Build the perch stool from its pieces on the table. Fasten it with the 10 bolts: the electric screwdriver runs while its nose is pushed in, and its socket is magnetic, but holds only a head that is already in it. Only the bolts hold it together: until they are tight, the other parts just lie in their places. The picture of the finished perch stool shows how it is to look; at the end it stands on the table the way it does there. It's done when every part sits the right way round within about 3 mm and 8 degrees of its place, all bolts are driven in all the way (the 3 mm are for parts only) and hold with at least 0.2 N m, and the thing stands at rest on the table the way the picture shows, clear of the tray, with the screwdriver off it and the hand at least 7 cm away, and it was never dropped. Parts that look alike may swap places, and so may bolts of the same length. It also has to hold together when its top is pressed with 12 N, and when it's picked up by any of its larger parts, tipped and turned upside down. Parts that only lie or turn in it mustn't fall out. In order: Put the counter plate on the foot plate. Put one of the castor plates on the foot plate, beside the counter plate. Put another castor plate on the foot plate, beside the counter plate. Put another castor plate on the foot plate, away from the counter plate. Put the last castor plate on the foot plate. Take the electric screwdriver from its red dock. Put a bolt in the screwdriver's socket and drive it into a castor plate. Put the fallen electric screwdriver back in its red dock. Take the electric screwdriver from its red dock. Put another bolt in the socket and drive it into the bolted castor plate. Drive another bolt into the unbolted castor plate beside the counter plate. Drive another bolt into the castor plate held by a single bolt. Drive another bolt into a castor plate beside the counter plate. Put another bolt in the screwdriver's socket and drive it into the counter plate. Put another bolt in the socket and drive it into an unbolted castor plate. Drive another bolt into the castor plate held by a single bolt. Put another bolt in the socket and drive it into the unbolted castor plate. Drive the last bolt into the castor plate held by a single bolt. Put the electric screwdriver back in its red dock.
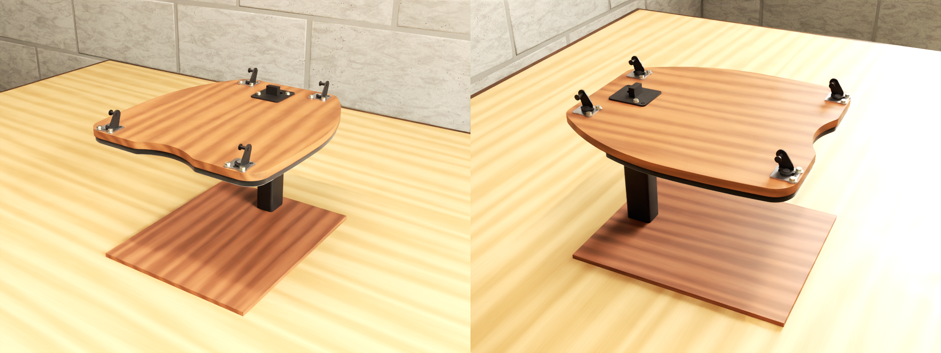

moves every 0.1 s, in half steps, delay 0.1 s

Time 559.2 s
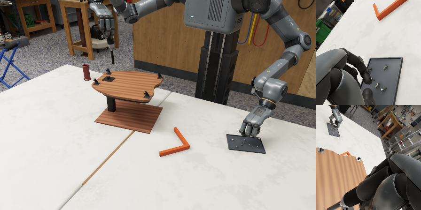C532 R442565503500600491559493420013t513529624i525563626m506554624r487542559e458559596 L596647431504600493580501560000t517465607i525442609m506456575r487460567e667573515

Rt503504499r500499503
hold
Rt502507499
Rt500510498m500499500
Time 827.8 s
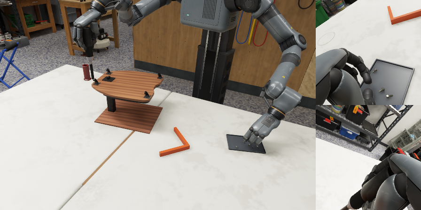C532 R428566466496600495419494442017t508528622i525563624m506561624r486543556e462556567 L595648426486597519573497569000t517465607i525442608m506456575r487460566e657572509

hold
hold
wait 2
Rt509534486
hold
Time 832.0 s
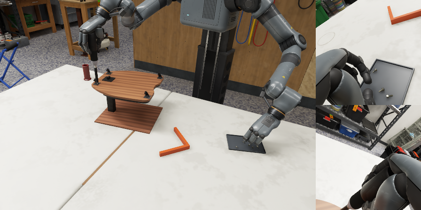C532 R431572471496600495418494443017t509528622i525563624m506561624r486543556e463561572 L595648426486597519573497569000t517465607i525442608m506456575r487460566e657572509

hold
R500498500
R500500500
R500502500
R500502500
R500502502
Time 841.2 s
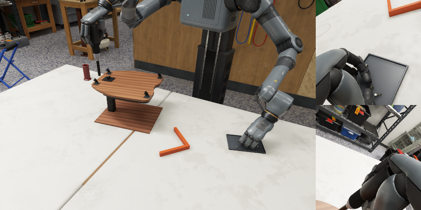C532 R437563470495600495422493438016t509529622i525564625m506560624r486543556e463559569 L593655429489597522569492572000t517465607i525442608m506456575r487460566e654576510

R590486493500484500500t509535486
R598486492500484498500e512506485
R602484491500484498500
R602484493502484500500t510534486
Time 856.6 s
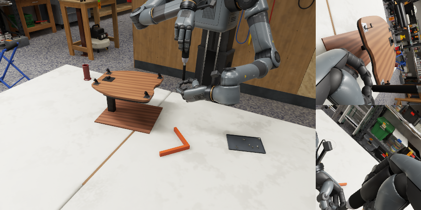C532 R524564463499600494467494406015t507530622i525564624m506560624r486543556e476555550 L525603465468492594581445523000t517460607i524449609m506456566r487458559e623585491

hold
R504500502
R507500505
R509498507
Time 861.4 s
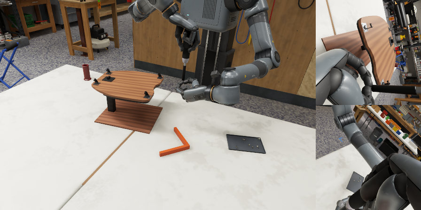C532 R527564463506600500598494481015t507530622i525564625m506559624r486543556e475544545 L525603465468492594581445523000t517460607i524448609m506456566r487458559e623585491

R502500502500478500500
hold
hold
hold
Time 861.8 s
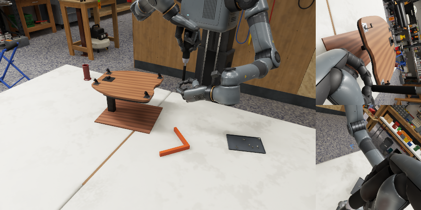C532 R527565464507600501599494491015t507530622i525564625m506559624r486543556e477543544 L525603465468492594581445523000t517460607i524448609m506456566r487458559e623585491

Re560566489
L502500500r500500499
L504504500
L500504500t501499500i500503498
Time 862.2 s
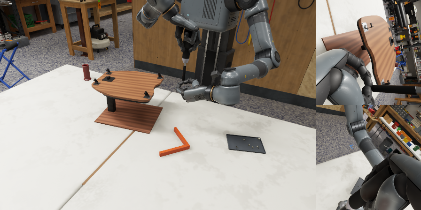C532 R527565464507600501599493491014t507530622i525563625m506559624r486543556e484551542 L525603465468492594581445523000t517460607i524449609m506456566r487458559e623585492

L498506502t501500500m500500501r500500501
L500508502r500500502
Rt511532487 L502510500m500500502
Rm500488494 L502510500m500500502r500501502
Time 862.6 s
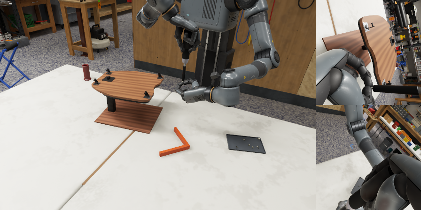C532 R527565464507600501599493491015t507530622i525564625m506559624r486543556e484551542 L525605465468492594581445523000t518461607i524449608m506456567r487458560e622586492

L502510500t500499499i500501500
L500510502m500500502
Lr500500501
Lr500500501
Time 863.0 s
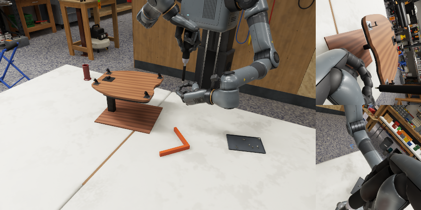C532 R527565464507600501599494491015t507530622i525563625m506559624r486543556e485551542 L525607465468492594581445523000t518460607i524450608m506456570r487459561e622586492

Lt500499500
Lr500500501
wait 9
Lm500500501
hold
hold
hold
hold
R494486503500502500500e488490502 Lt500500499i500499500r500500501
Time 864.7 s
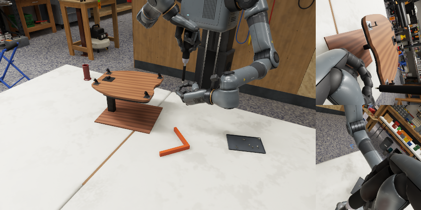C532 R527565464506600501599494491015t507530622i525563625m506559624r486543556e485551542 L525607465468492594581445523000t518460607i524450608m506456571r487459563e622586492

R483474504500508500500e471480508 L500500500t500503500i501495500m500500502r500500502
R463474505498518500500e453478522 L504512499t500505500i501493500m500500504r500501504
R442482509498530500500e443488537 L508526497498500500500i501493501
R424488513500536500500 L515534490487500494500
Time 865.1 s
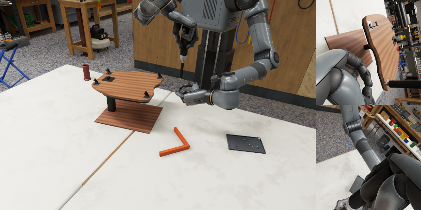C532 R521561464506600499598494481014t507530622i525563625m506559624r486543556e475548547 L526609464468492594581445523000t517463607i525445608m506456574r487460566e621586492

R409494515500538500500 L523534479475500489500
R407496515498536500500 L534532468469500486500
R408498511498536500500 L541534465467500486500
R408496513500536500500 L545532459467500486500
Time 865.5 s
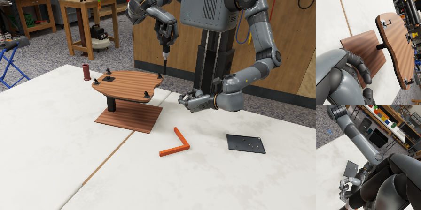C532 R502560467506600497588493454014t507530622i525563625m506559624r486543556e466551558 L532617459468513594576444533000t517465607i525442609m506456575r487460567e626583490

R407496515500536500500 L548530458467500486500
R408496513500536500500 L547530460467500486500
R404498512500538500500 L547530462467500486500
R404498510498538500500 L549528464469500486500
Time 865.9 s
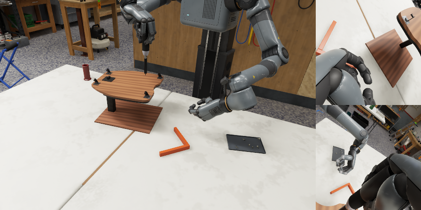C532 R481559469505600495572493431014t507530622i525563625m506559624r486543556e460552567 L542625449471539588570446547000t517465607i525442609m506456575r487460567e631580488

R406498510498536500500 L551526466467500486500
R408500511500536502500 L554524468467500486500
R408504513500536502500 L558522471467500486500
R412504513498536500500 L562522475467500488500
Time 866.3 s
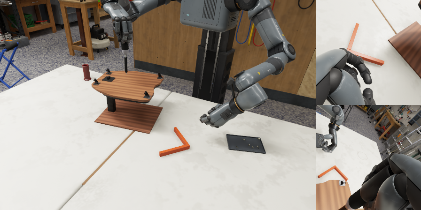C532 R459560471503600493549493413014t507530622i525563625m506559624r486543556e457552574 L554631441476562575564452560000t517465607i525442609m506456575r487460567e639576490

R420504512498538500500t512532487 L565520482469500488500
R434508510500538502500 L568516486469500486500
R445510507500536502500 L568510488467500486500
R459514507498530502500t511532487 L570508489467500486500
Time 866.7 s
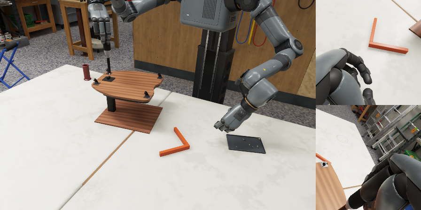C532 R442562473501600492523492403014t508530622i525564625m506559624r486543556e455553579 L569636436484580558560462570000t517465607i525442609m506456575r487460567e649573496

R475518505498522500500 L570510491467500486500
R490512503500512500500 L567512492469500486500
R498504502 L563516496469498486500
L559518497467498486500
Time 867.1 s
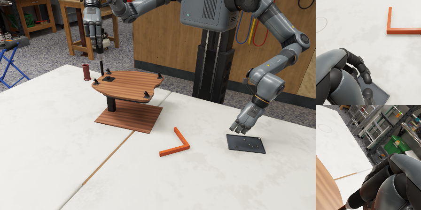C532 R437565474500600491509491401014t508530622i525564625m506559624r486543556e456555581 L584639433493593536556474578000t517465607i525442609m506456575r487460567e658569505

L551518498467500486500
L538520499469500486500
Rt510532487 L528524501469500486500
L516524502473500489500
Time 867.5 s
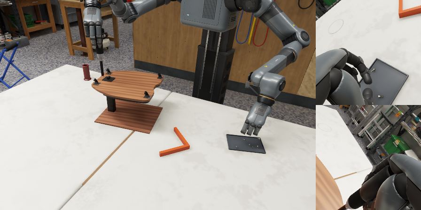C532 R437565474500600491509491401014t508530622i525564625m506559624r486543556e456555581 L595643432503599513554488584000t517465607i525442609m506456575r487460567e661571516

L506522501479500491500
L502516500489500495500
Rm500489494 L502506502
hold
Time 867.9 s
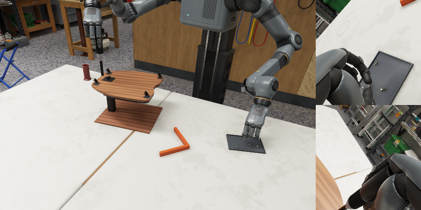C532 R437565474500600491509491401014t507530622i525564625m506559624r486543556e456555581 L596647432508600500553495585000t517465607i525442609m506456575r487460567e659574520

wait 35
Rm500489495
hold
hold
hold
hold
hold
hold
Rt510531488
Rm500490495
hold
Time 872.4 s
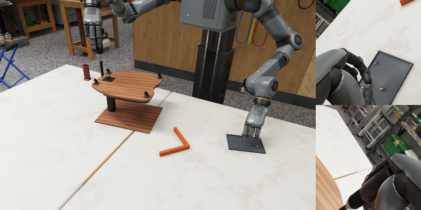C532 R437565474500600491509491401014t507530622i525563625m506559624r486543556e456555581 L596647432508600500553495585000t517465607i525442609m506456575r487460567e659574521

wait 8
Rt511531488
hold
R500498502
R495502509
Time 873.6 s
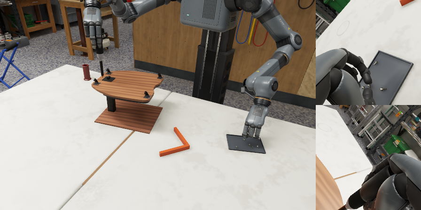C532 R437565474500600491509491401014t507530622i525564625m506559624r486543556e456555581 L596647432508600500553495585000t517465607i525442609m506456575r487460567e659574521

R488506517498500502500
R484514516
R484518514
R489518507
